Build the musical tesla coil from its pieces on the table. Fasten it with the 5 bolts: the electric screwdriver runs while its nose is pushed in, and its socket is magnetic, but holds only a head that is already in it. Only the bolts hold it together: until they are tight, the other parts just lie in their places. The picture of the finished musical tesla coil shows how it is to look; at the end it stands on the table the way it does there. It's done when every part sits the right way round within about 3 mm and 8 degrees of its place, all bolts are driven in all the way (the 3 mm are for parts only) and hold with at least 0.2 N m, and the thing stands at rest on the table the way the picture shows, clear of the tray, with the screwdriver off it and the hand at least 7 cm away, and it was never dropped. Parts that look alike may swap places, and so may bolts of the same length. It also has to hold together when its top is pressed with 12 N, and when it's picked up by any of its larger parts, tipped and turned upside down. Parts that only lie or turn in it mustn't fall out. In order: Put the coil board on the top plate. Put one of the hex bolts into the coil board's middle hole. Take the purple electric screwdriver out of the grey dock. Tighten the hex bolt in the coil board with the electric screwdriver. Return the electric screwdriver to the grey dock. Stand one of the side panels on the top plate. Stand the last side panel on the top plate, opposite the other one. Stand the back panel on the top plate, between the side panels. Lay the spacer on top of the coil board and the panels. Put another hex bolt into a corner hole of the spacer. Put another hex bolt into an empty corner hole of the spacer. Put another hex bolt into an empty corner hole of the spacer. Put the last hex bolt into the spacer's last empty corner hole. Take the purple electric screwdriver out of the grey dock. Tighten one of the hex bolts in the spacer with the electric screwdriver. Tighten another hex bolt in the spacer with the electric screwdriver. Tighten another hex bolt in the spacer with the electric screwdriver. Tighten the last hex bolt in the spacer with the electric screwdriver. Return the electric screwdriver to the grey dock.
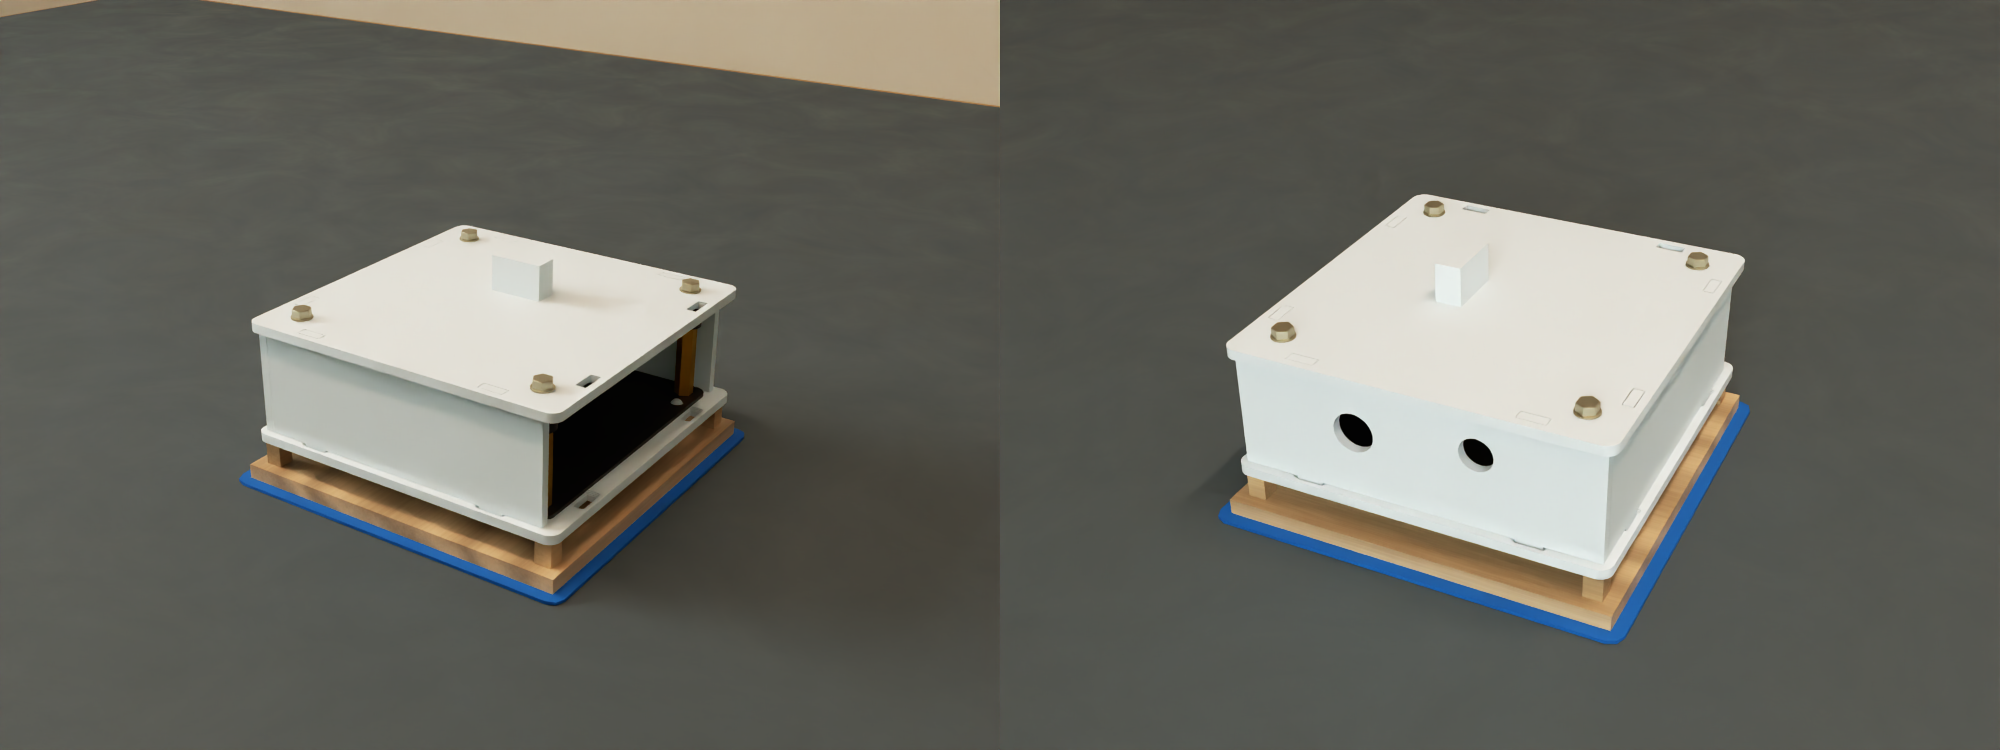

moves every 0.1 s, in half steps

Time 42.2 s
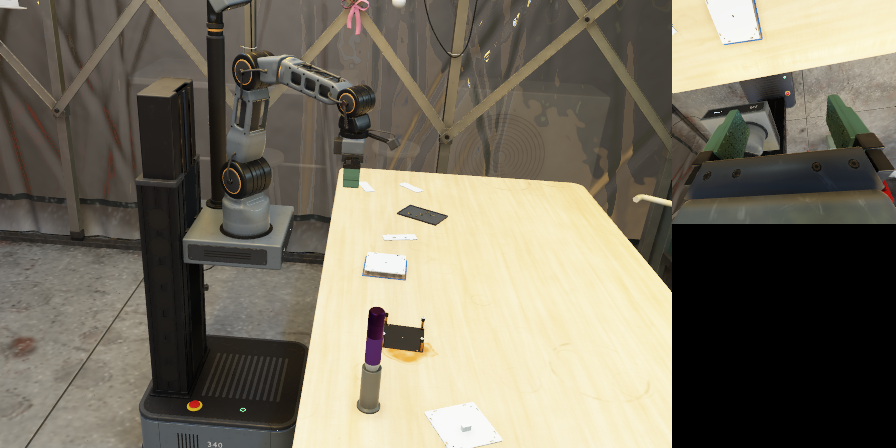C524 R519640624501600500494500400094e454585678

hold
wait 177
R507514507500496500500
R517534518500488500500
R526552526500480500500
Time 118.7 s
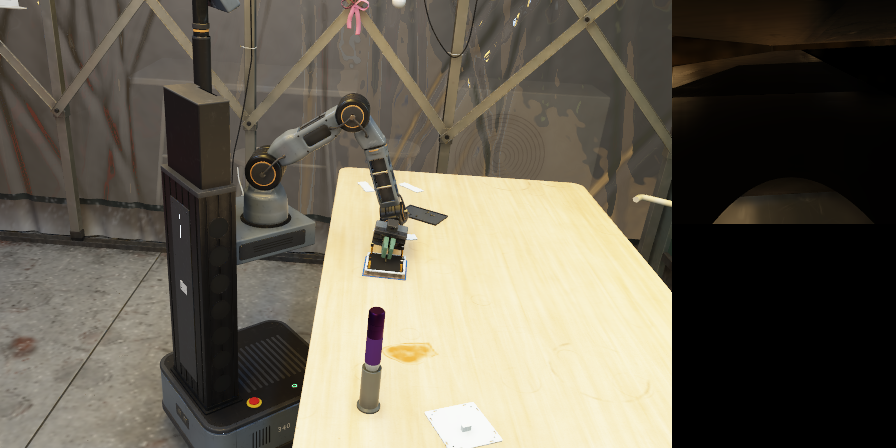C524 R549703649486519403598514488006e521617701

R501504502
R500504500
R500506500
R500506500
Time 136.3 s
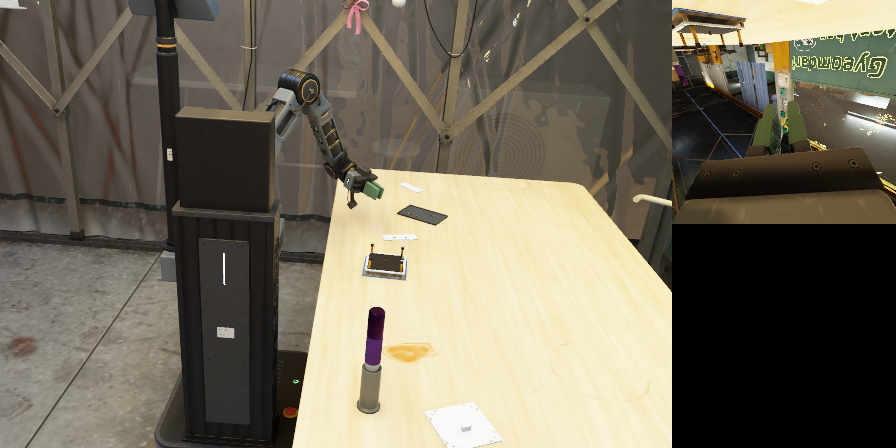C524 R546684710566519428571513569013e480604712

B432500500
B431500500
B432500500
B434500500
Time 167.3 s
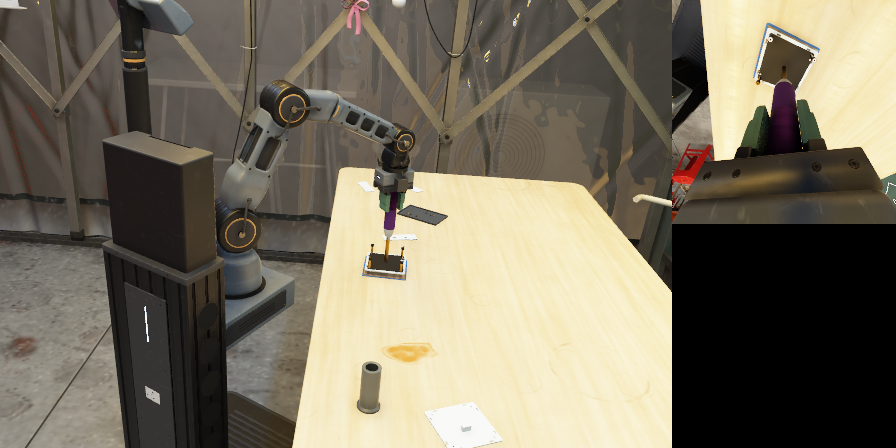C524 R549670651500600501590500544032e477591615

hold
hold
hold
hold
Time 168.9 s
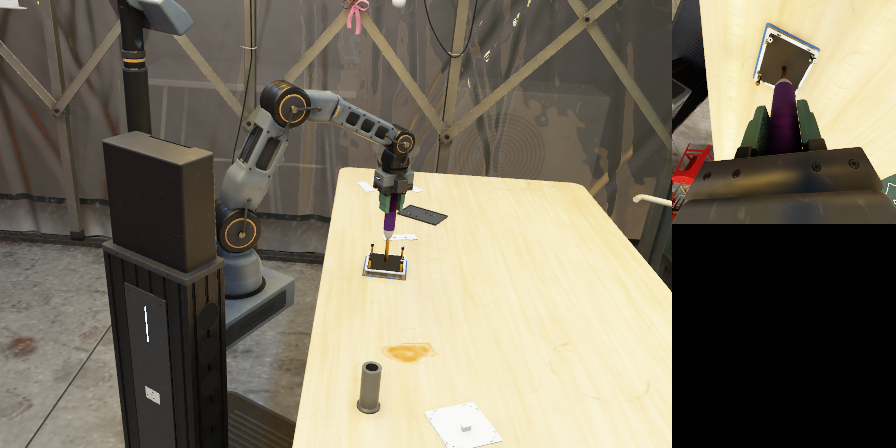C524 R549670651500600501590500544032e478592616

R500508500
hold
hold
hold
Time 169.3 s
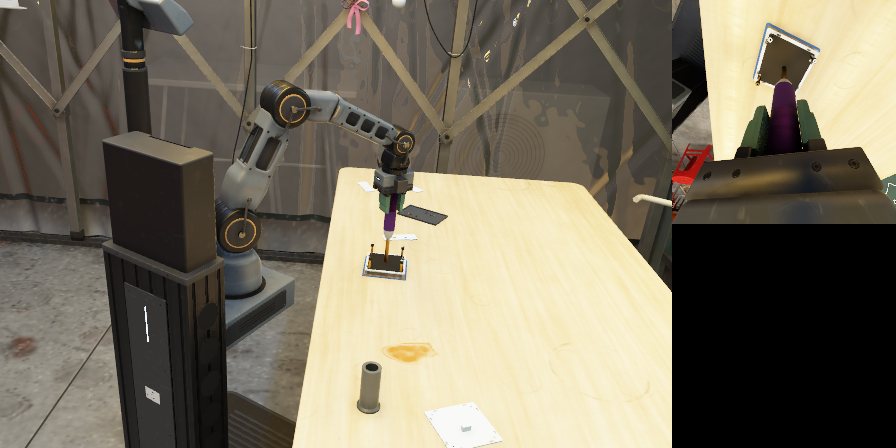C524 R549671651500600501590500544032e478592616

R500508500
hold
hold
R500508500
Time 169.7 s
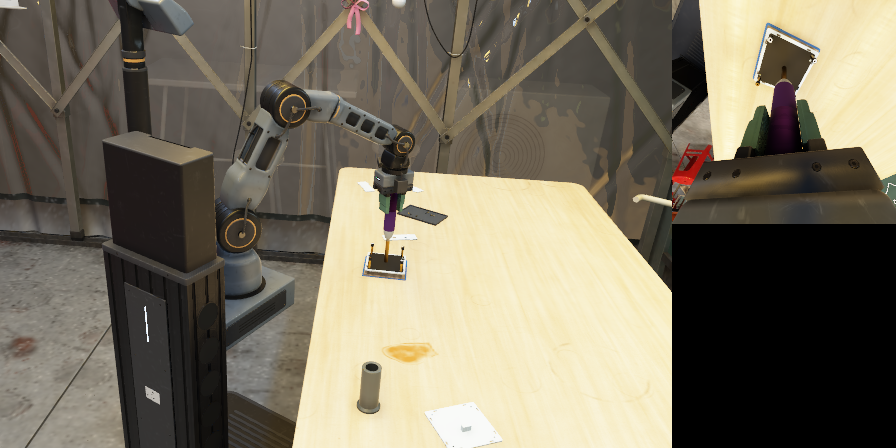C524 R549671651500600501590500544032e478592616

hold
hold
R500508500
hold
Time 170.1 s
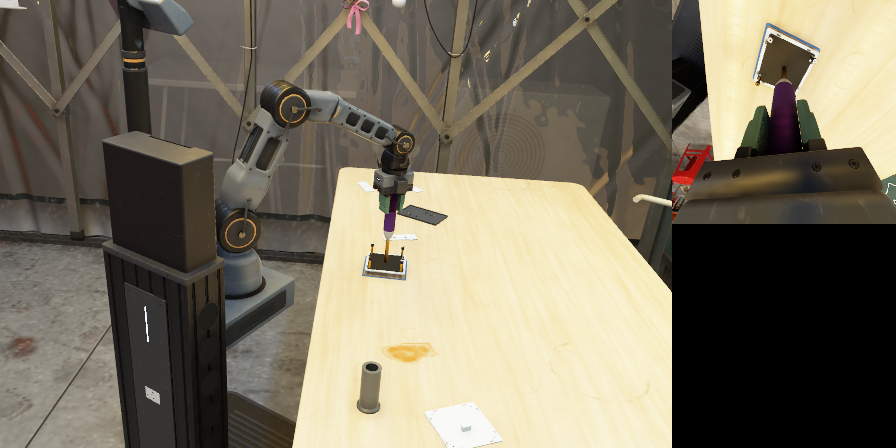C524 R549671651500600501590500544032e478592616

hold
R500508500
hold
hold
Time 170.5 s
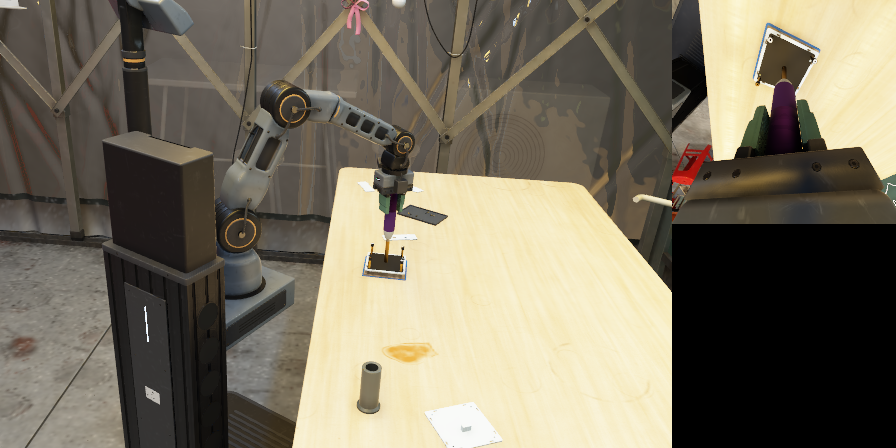C524 R549671651500600501590500544032e478592616

hold
hold
hold
R500508500
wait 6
R495508496501500497500
R488506493503500491500
R478504488506500484500
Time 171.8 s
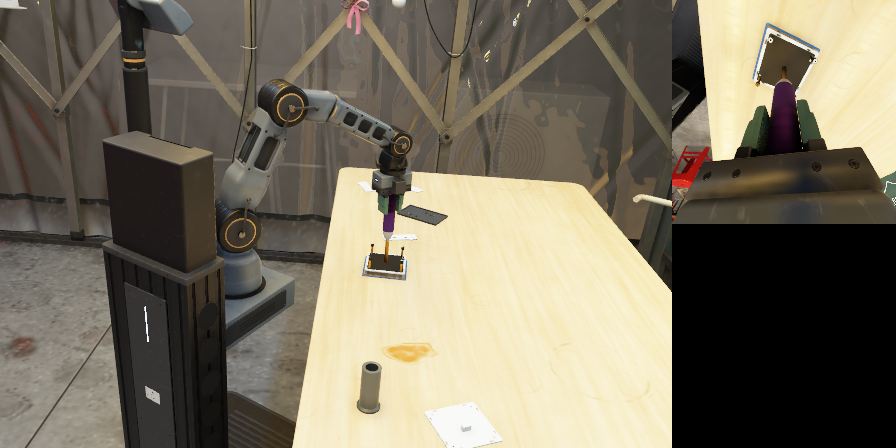C524 R547671651503600503590496544032e475590614

R471504485508500480500
R466508484511500476500
R462514482512500475500
R464516481512500475500
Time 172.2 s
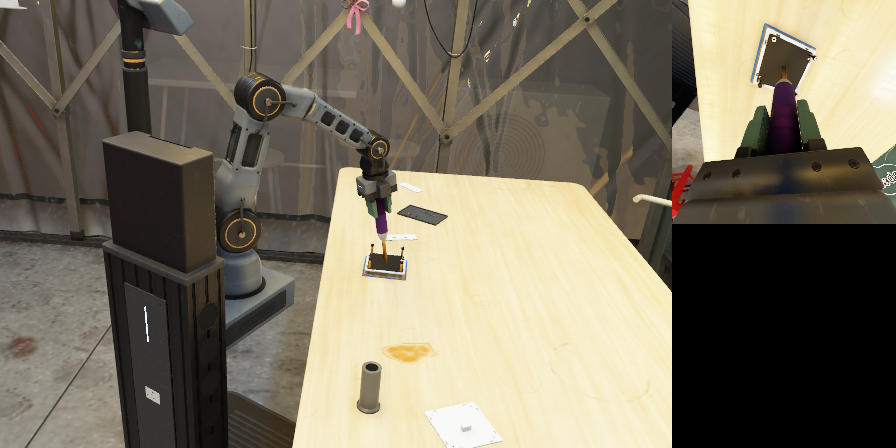C524 R540672647521597511587476542032e462586608

R466516481512500478500
R474514486508500483500
R481512489504500488500
R490506492501500494500
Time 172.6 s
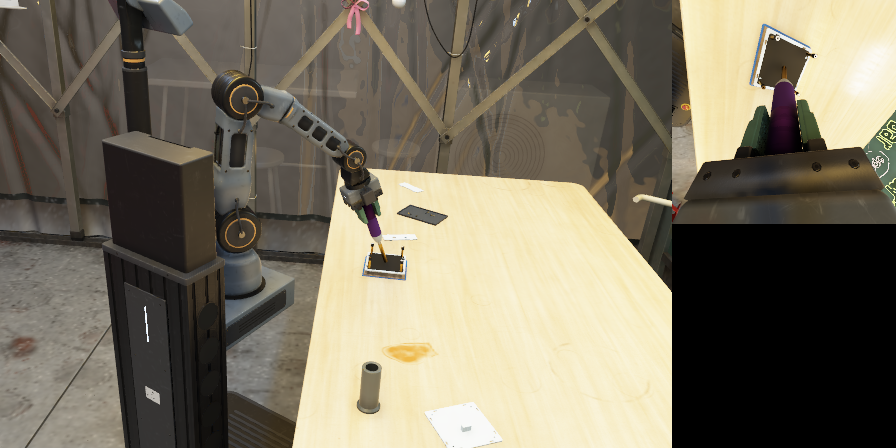C524 R534674644536591519582459540032e451585602

R497500495
R501494497
R502490499
R502486499
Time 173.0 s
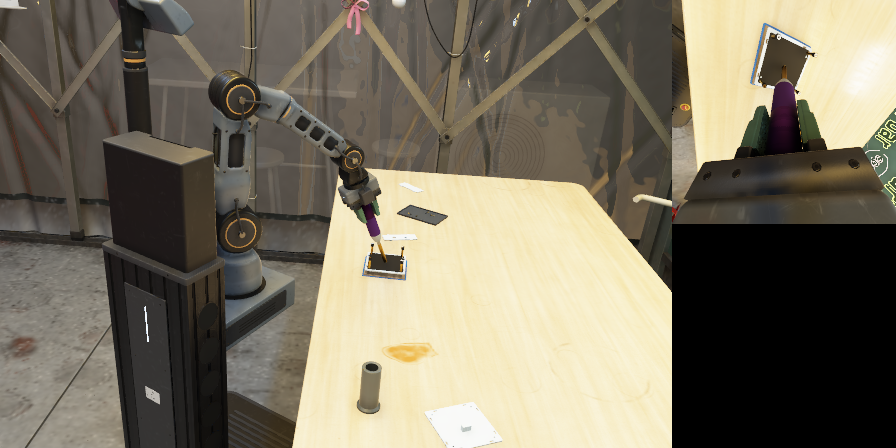C524 R534673644536592518582460540032e450585602

R500486500
R500488500501500497500
hold
hold
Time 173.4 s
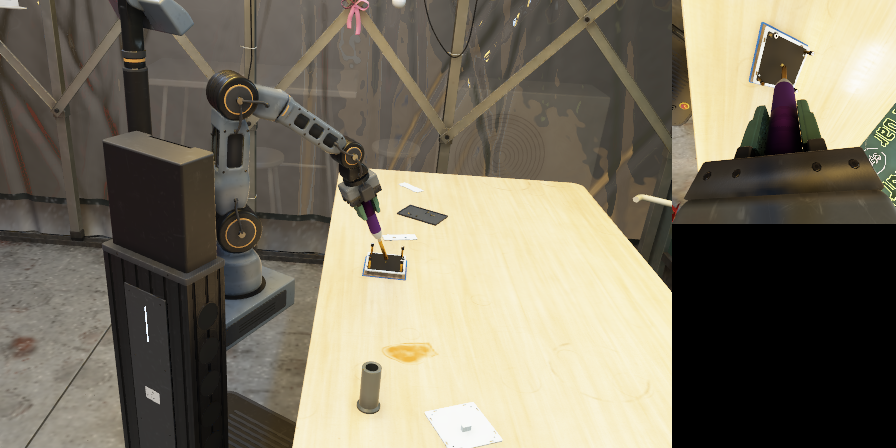C524 R534671644537591518582459540032e449585601

hold
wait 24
R499482496500502500500
R501456490501504502500
R498432479502506503500
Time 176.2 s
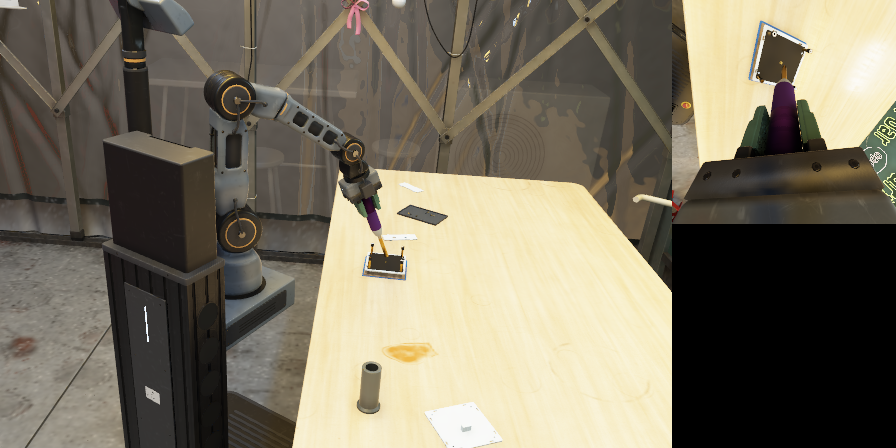C524 R534667643536591518583460539032e447585600

R497420471503510505500
R497414459503514505500
R497410447504516507500
R495410441504518507500
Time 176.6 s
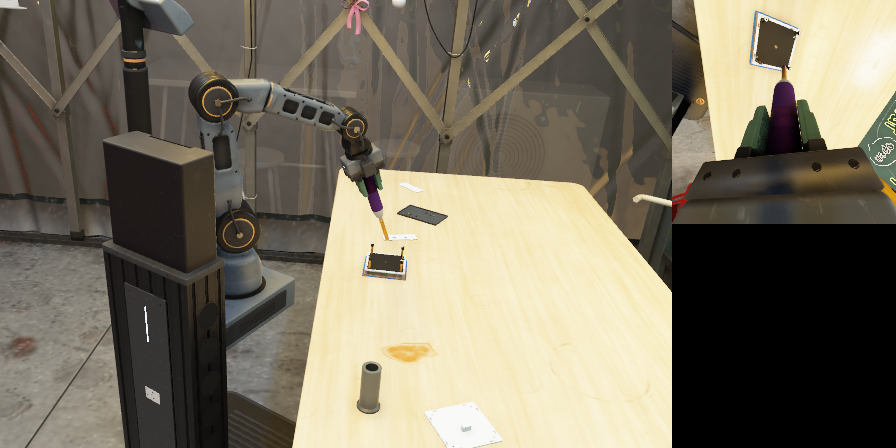C524 R533648634534593517588463530032e438585597

R494412439504520507500
R494416437504522509500
R496420431504522509500
R498434425505526511500
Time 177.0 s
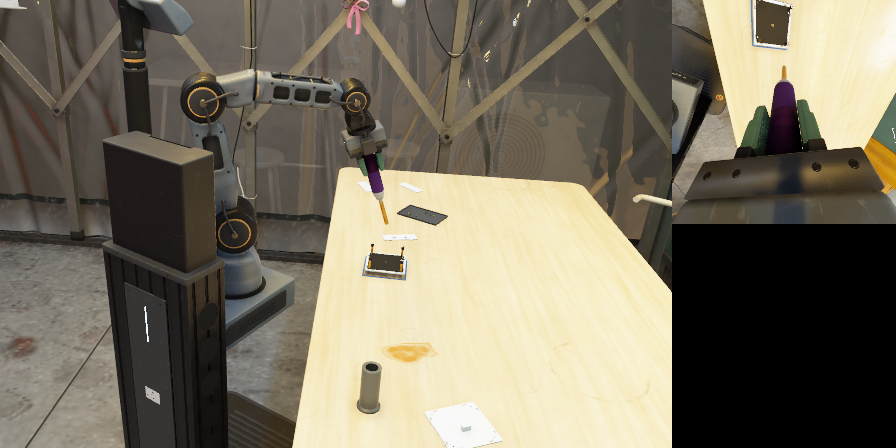C524 R532630620530594516594468514032e433586598

R500448419505532511500
R498464410504536514500
R496476402504538514500
R492482397505542516500
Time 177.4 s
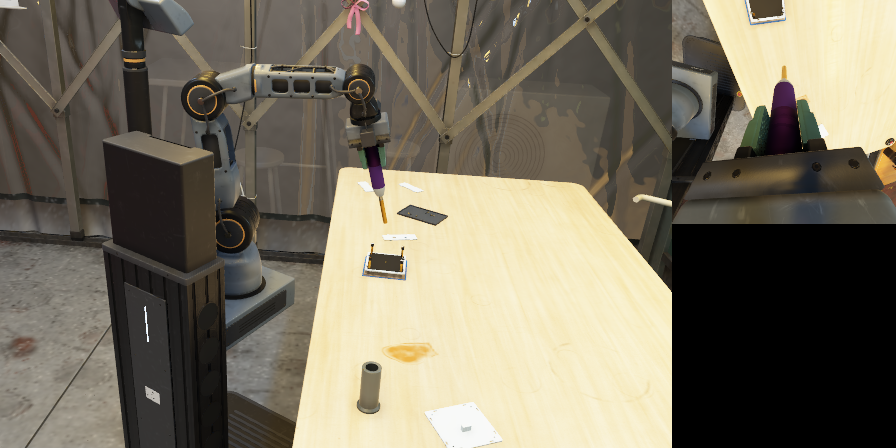C524 R531622601524596513597477489032e436586602

R488484398507544517500
R479484399507544517500
R470484400508544519500
R464484404509544521500
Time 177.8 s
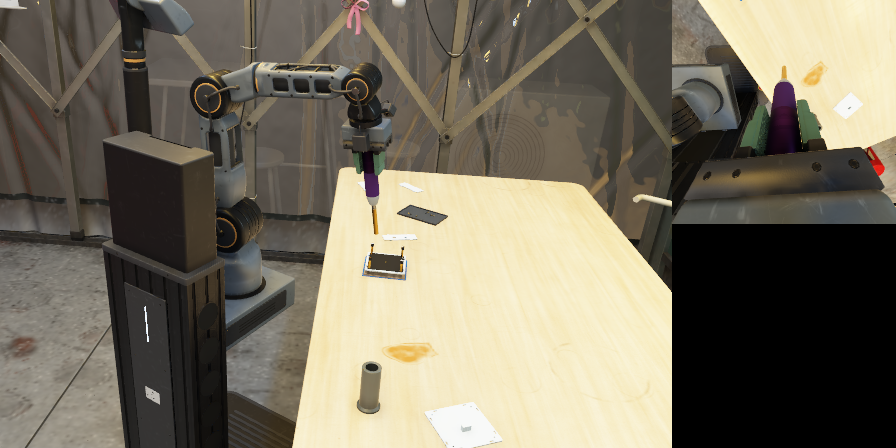C524 R527618579515598512590491457032e442585604

R462486405509544521500
R466494408508540519500
R475506407504536517500
R491522406499530513500
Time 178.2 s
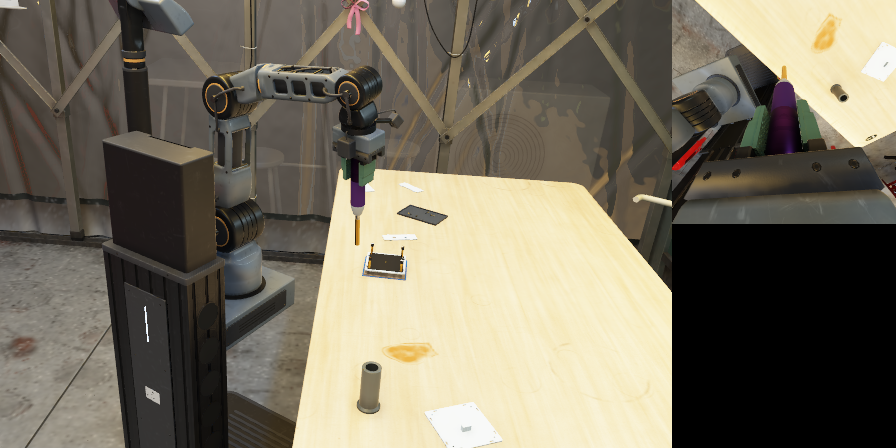C524 R519617559506599514573506432032e449585600

R505536406496522508500
R515546406494518506500
R519552409493518504500
R522554406493518504500
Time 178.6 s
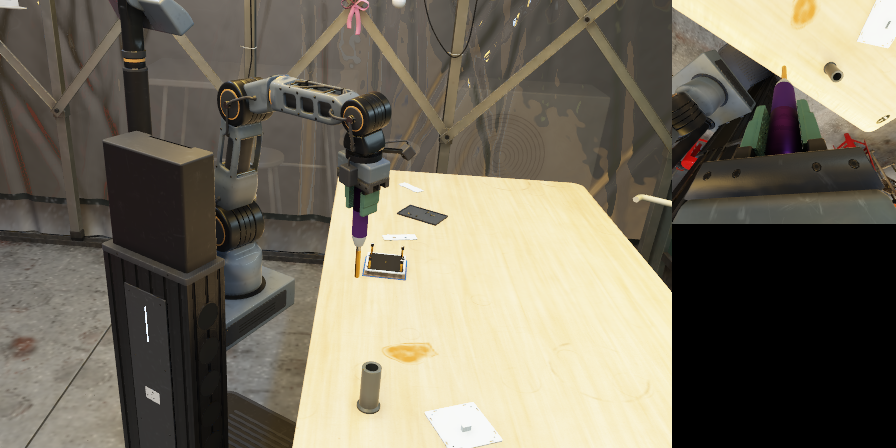C524 R522626539503599510562506422032e459586591

R522552406492516503500
R524552405491514504500
R523554408491516504500
R522550414492516503500
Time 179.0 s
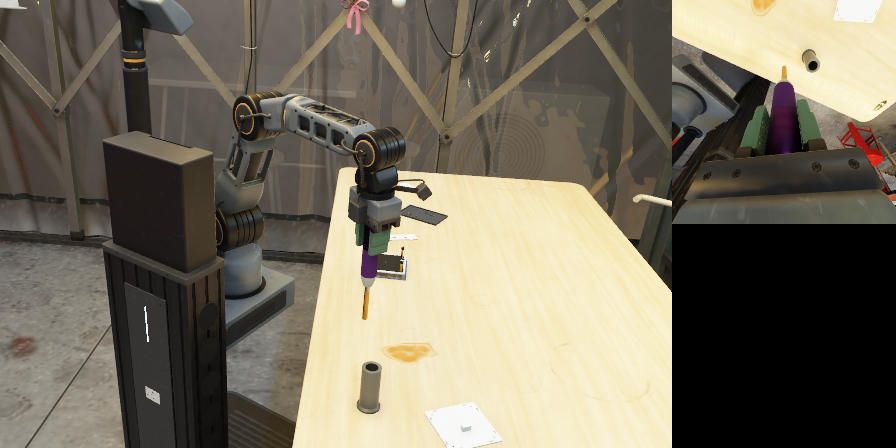C524 R527637518501600504552503415032e469591579

R520542425494512502500
R515534440494510502500
R510526457496508501500
R505514475497504499500
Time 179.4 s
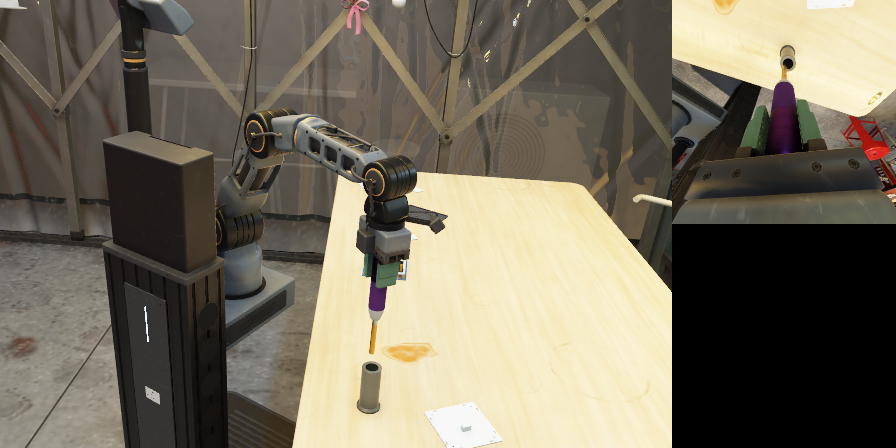C524 R530645505500600501545501411032e475596569

R502504489
hold
hold
hold
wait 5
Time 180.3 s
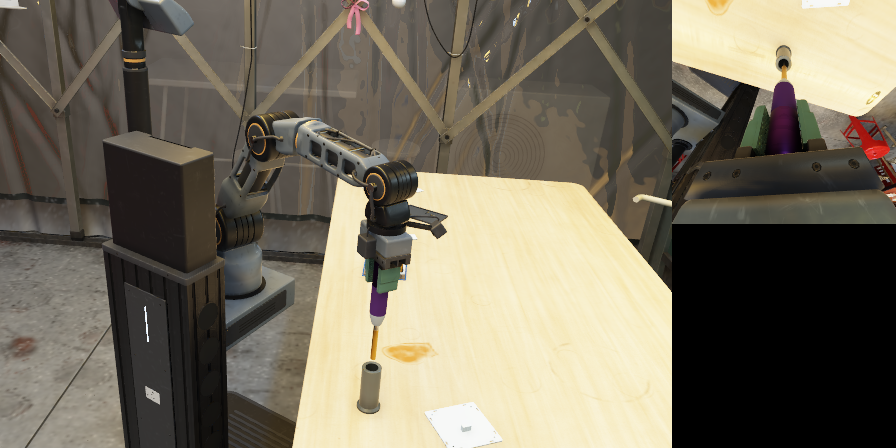C524 R530646504500600500545500411032e476597569

R500506500
R498516501
R498528501
R498538501
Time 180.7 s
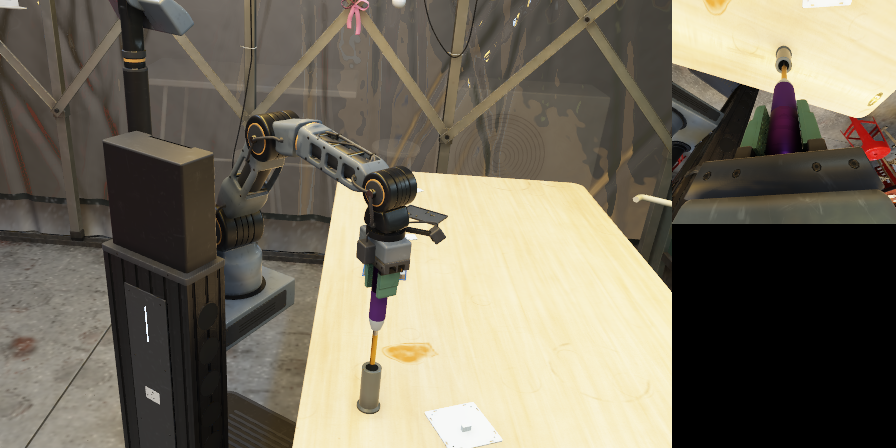C524 R530649504500600500545500410032e476597569

R499548498
R497556499
R498556501
R501552502
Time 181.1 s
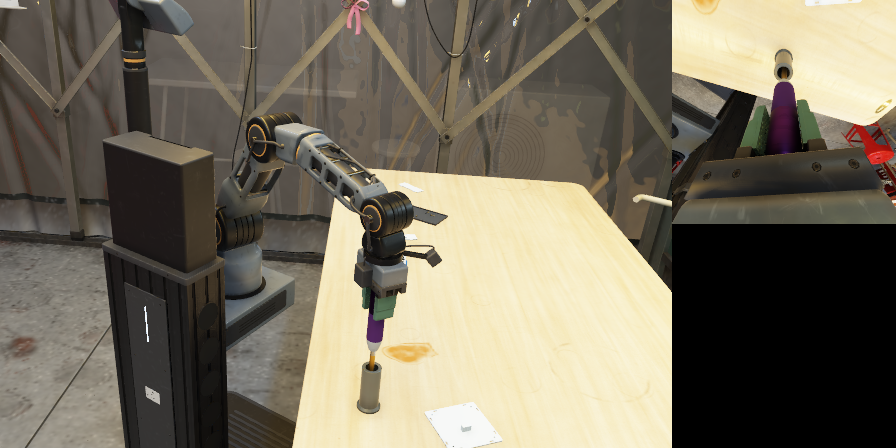C524 R530662503500600500544500410032e476598568

R501542502
R498532501
R498518501
R500508500
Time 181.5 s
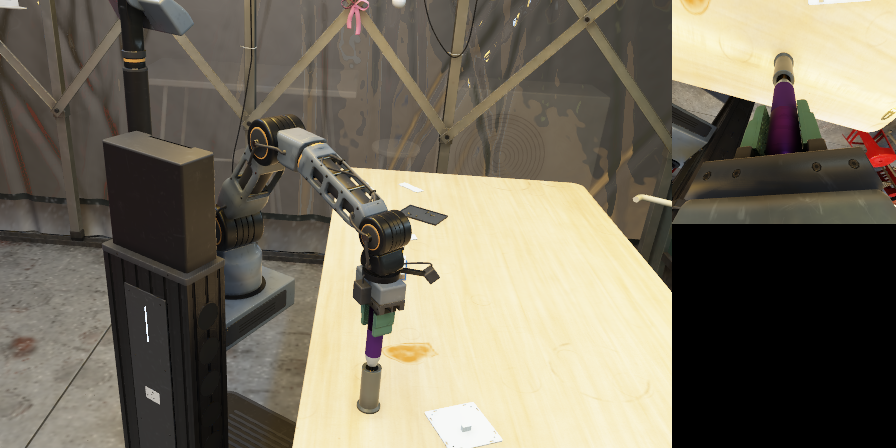C524 R530669504500600500544500410032e477599567

hold
hold
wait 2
R500502500
R498506501
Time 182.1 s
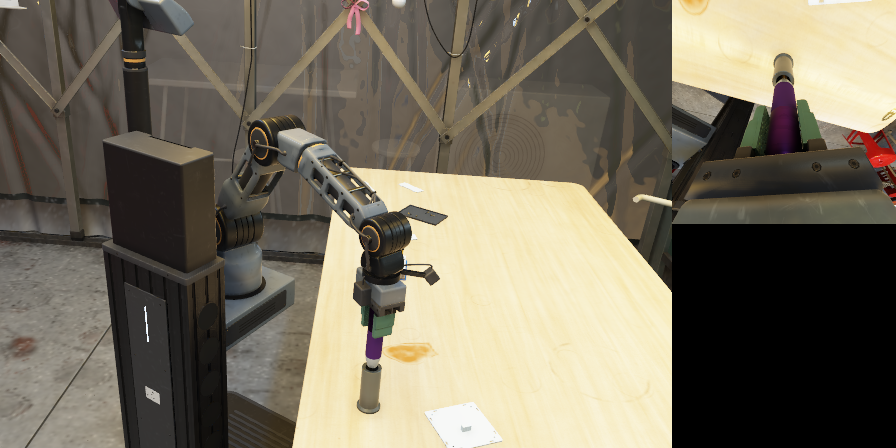C524 R530670503500600500544500410032e477599567

R498508501
R500506500
R500506500
R500508500
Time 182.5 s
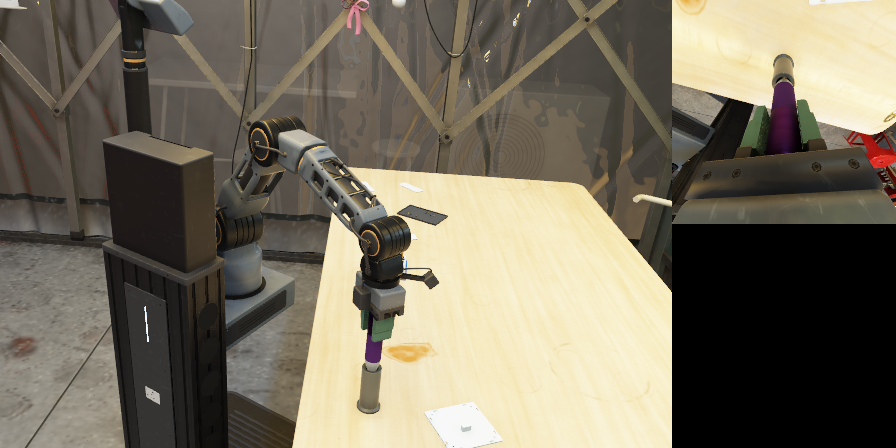C524 R530672503500600500544500410032e478599566

R500508500
R500506500
R500506500
R500498500500500500500
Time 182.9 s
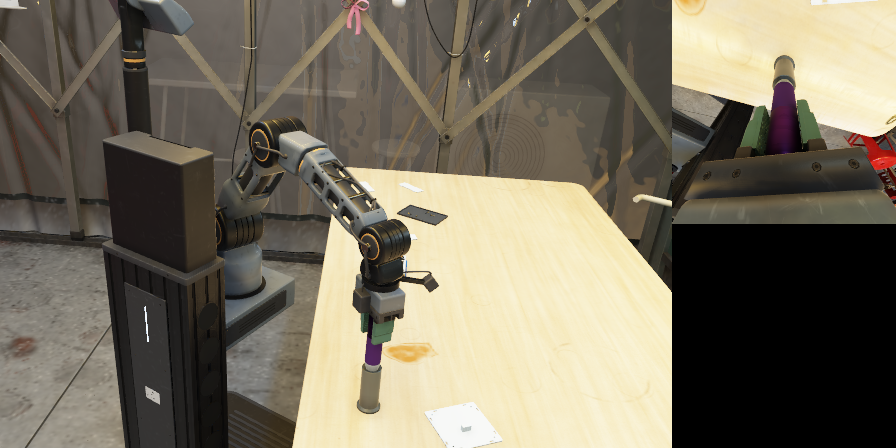C524 R530673504500600501544501410032e478599566

hold
hold
hold
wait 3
R499500498497502499524
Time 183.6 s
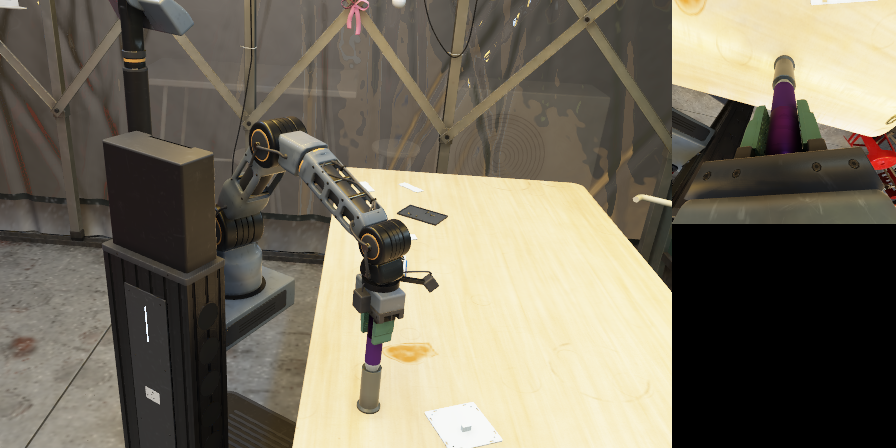C524 R530673504500600501544501410032e478599566

hold
hold
R501500497500500500500
hold
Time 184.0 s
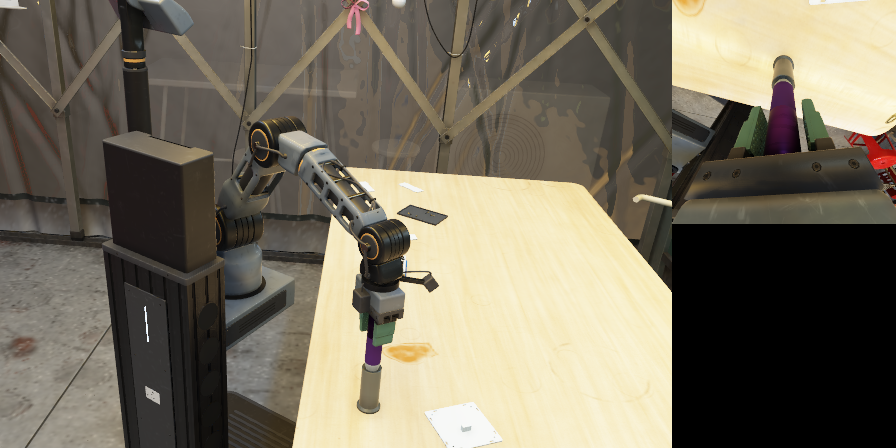C524 R530673503500600500544500410046e478599566

R500500500
hold
hold
R501492502
R501476502
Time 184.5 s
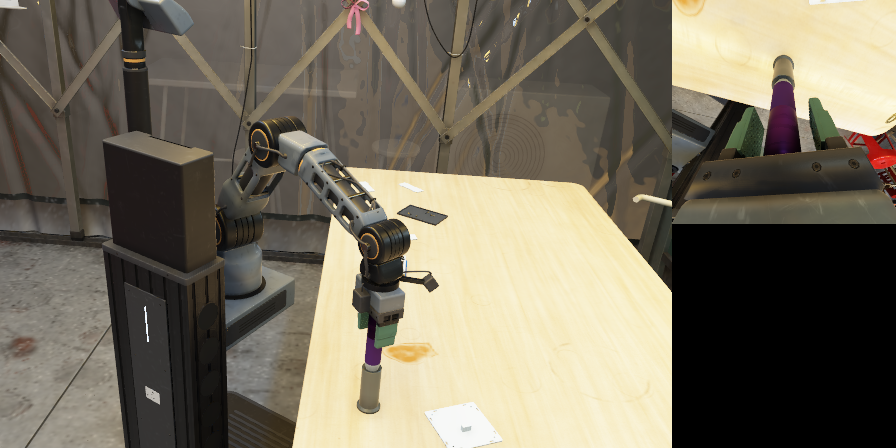C524 R530673503500600500544500410056e478599566

R501462502
R499454503
R498452501
R499454498
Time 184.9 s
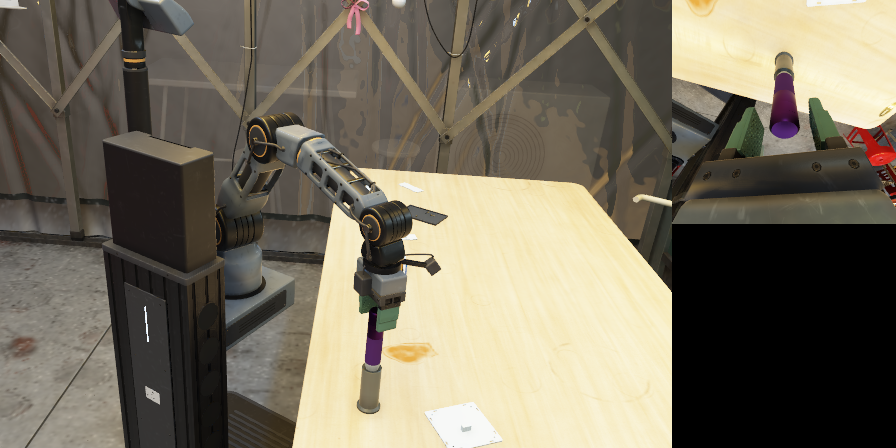C524 R530663504500600500544500410056e476598568

R501460497
R500472500
R501482502
hold
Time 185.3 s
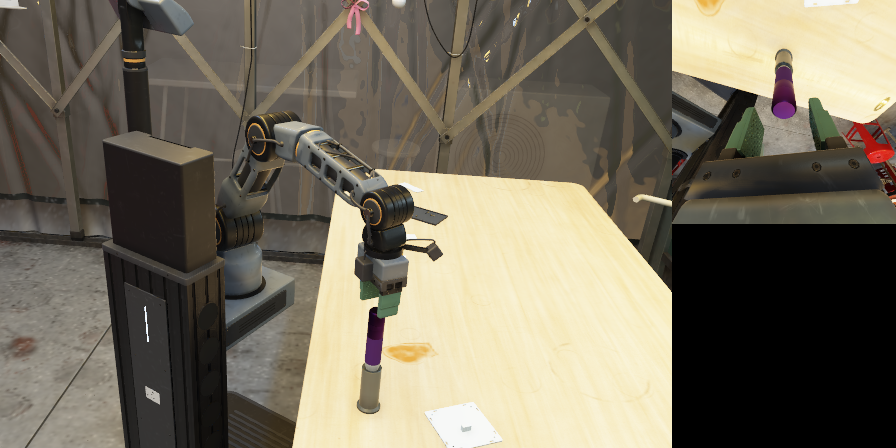C524 R530657504500600500544500410056e476597568

hold
hold
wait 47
R500498500
R499484498
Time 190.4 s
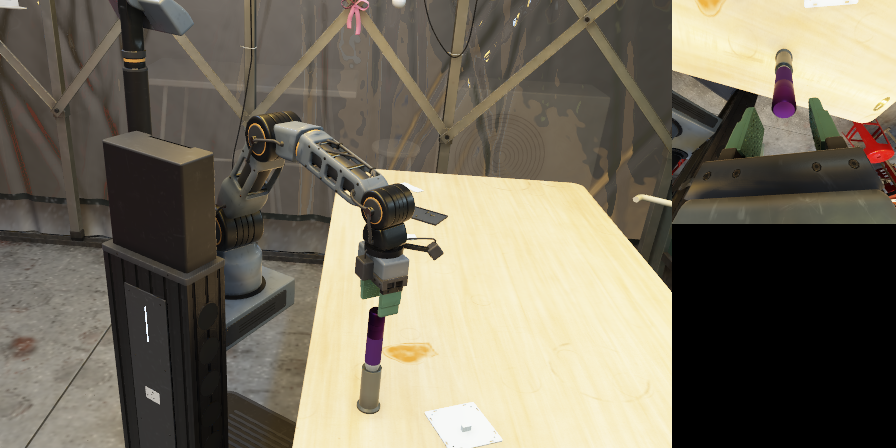C524 R530656504500600500544500410056e476597568

R499470498
R500464500
R500466500
R500472500
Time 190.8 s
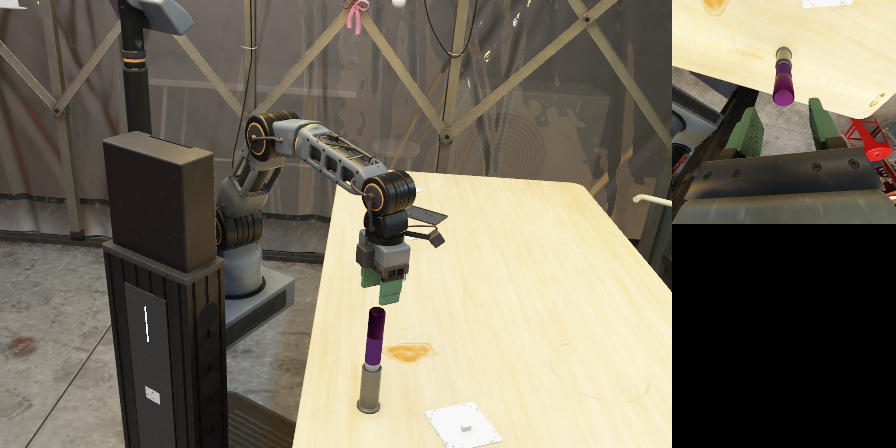C524 R530649504500600500544500410056e476597569

R500480500
R500490500
R500496500
hold
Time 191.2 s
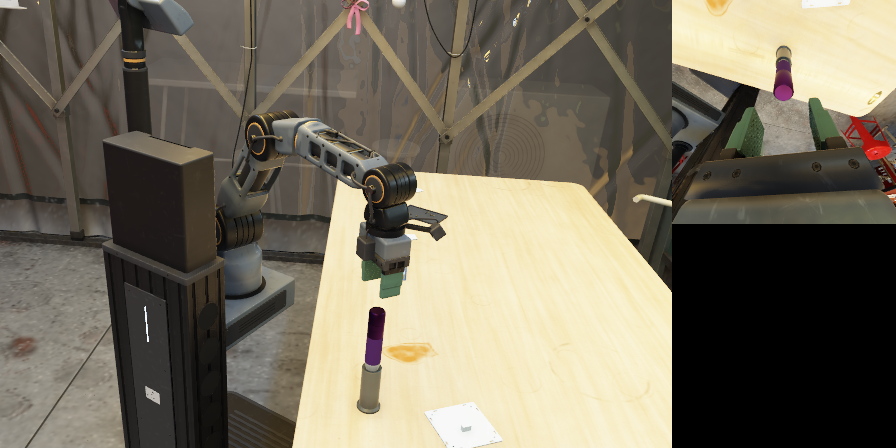C524 R530647504500600500544500410056e476597569

hold
hold
R501500502 B500500505
R508500509500496500500 B500500515
R519500521500492500500 B500500529
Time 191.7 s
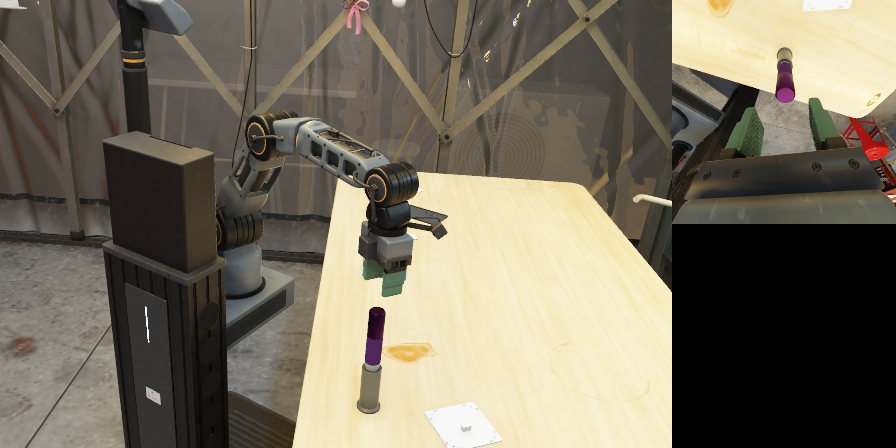C524 R532647506500600500546500411056e476597570

R528500532500490500500 B500500543
R530500538500490500500 B500500554
R525500538500490500500 B500500563
R519500533500490500500 B500500569
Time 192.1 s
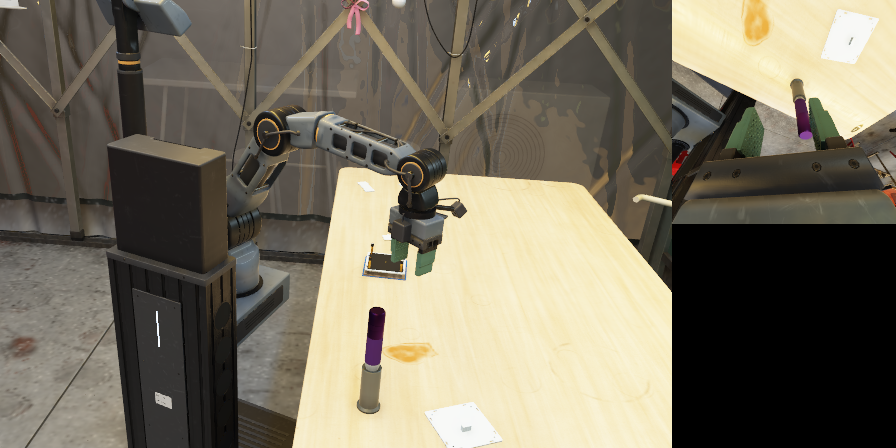C524 R549647529500600500565500424056e480596578

R515500526500492500500 B500500573
R509500521 B500500575
R504500514500498500500 B500500574
B500500570
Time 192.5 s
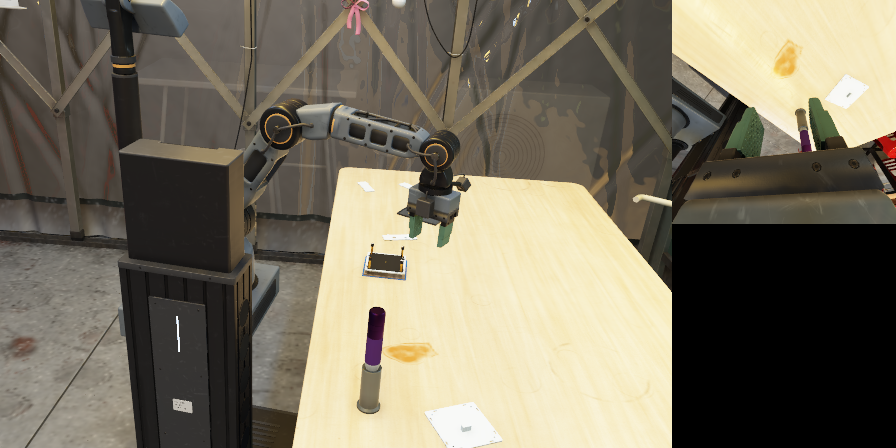C524 R560647560500600500583500444056e481596589

R498500494 B500500564
R496500483500504500500 B500500556
R497500473500506500500 B500500545
R496500464500508500500 B500500533
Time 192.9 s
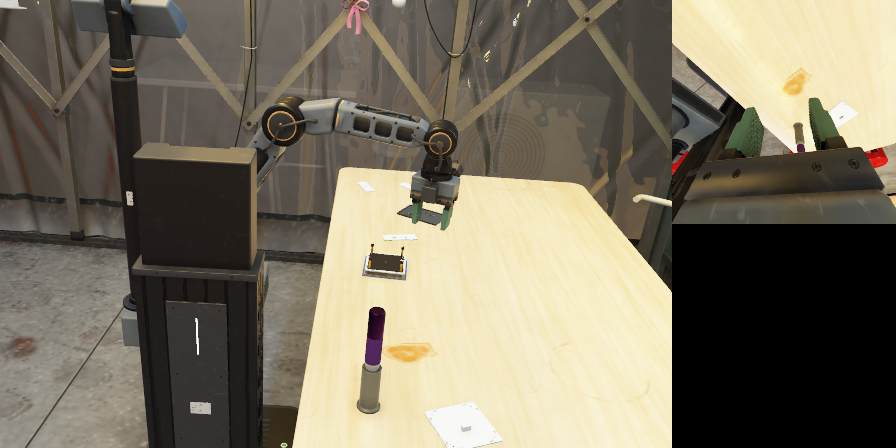C524 R563647578500600500590500457056e480596595

R496500457500510500500 B500500519
R495498453500512500500 B501500507
R495498456500510500500 B505500500
R494500466500508500500 B513500499
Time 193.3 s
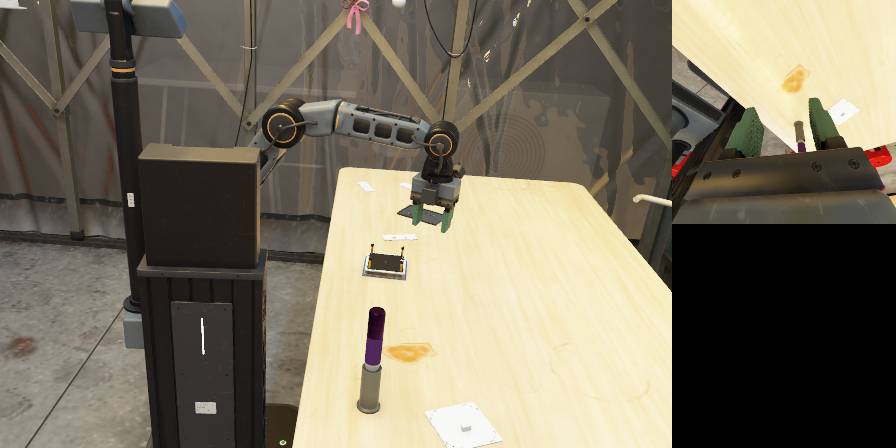C524 R563647573500600500588500453056e481597594

R497500481 B521500499
R498500494499502498500 B529500500
B536500501
R499500503 B543500501
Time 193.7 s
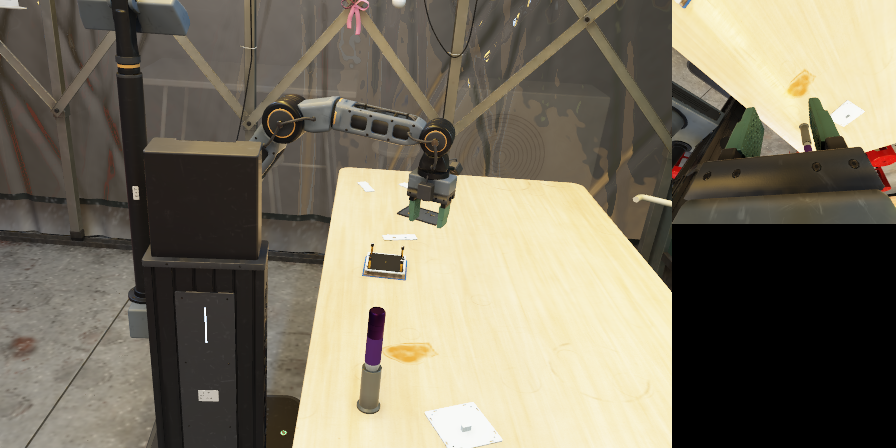C524 R562647582501600500587500451056e480597605

B549500501
B554500501
B559500501
R501500502 B564500501
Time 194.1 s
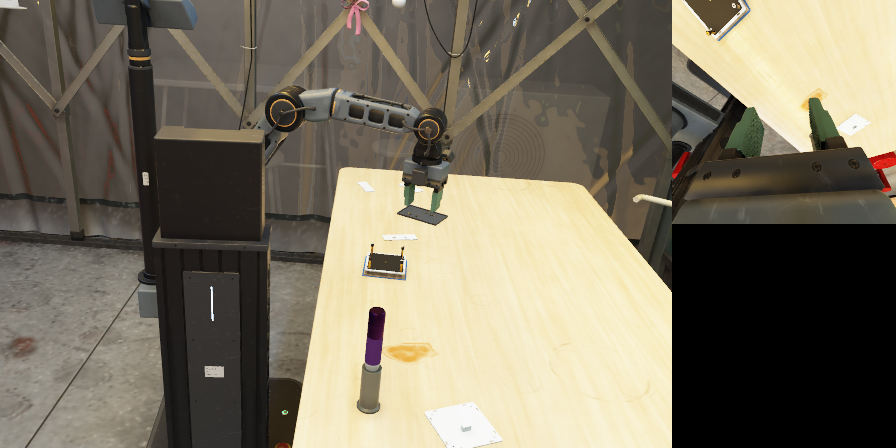C524 R561647606501600500587500452056e479597628

B567500501
B569500502
R500500500 B570500502
B571500501
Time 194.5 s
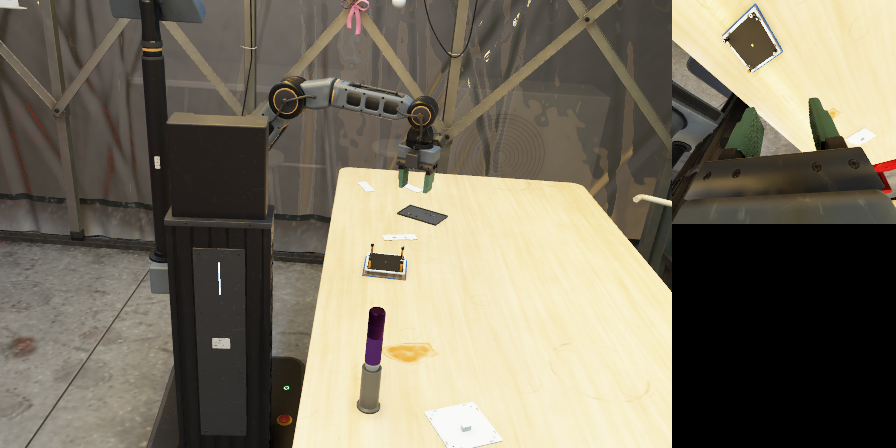C524 R561647637501600500588500452056e478597659

B571500501
B569500501
B567500501
B563500501
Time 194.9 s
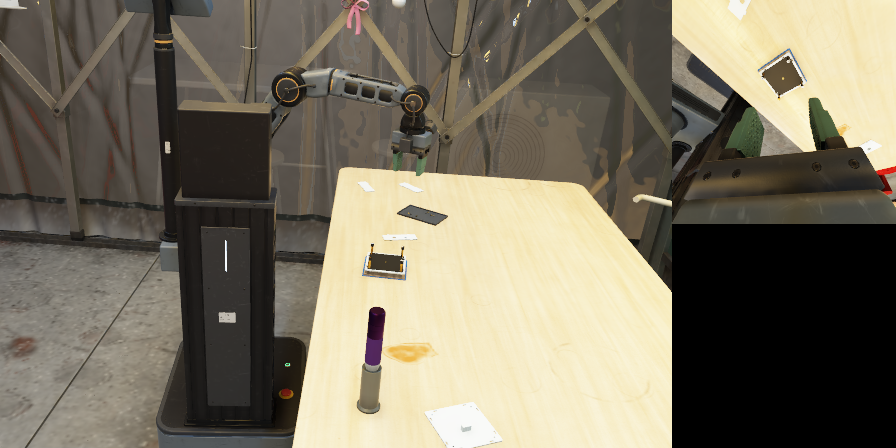C524 R560647667501600500588499452056e477597689

B559500501
B554500501
B549500501
B542500501
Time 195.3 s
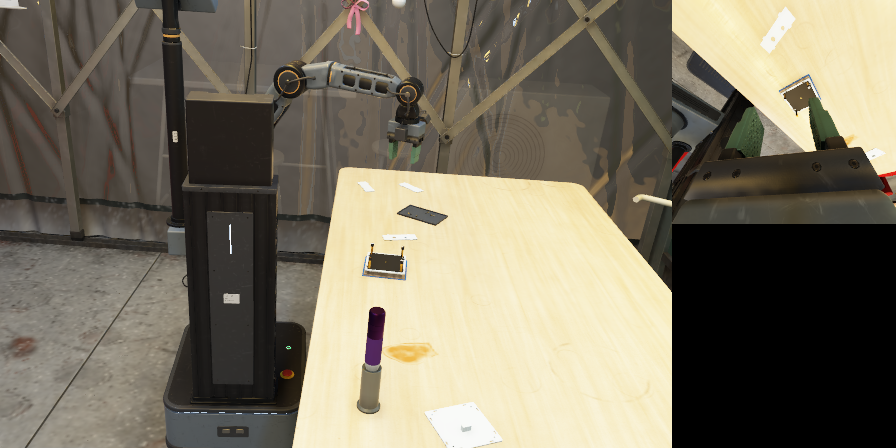C524 R559647692501600500588499452056e476597713

R499500498 B535500501
B528500501
B520500500
R501498497 B512500500
